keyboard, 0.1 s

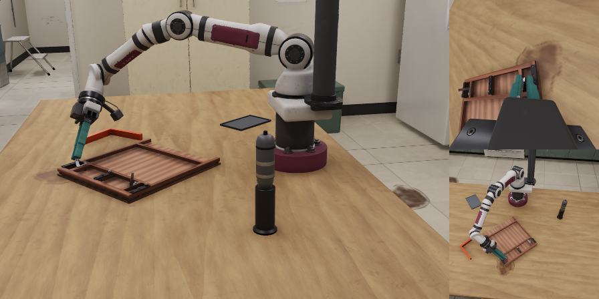R -388 448 1282, -15 71 -68, -55 51 66, 9. Camera 1254, -1 33 95, 100 2 0

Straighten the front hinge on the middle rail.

> f1 s1
